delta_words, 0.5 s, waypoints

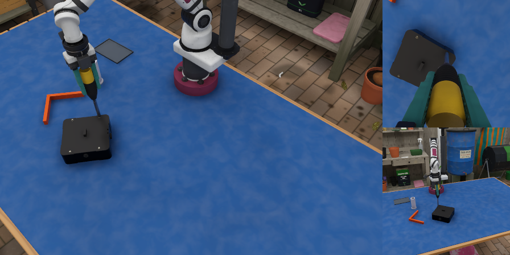R -312 772 809, 5 100 -6, 83 -1 56, 36. Camera 961, 0 77 64, 100 0 0

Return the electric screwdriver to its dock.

R up 2 near 2 tipaway 0 close 36
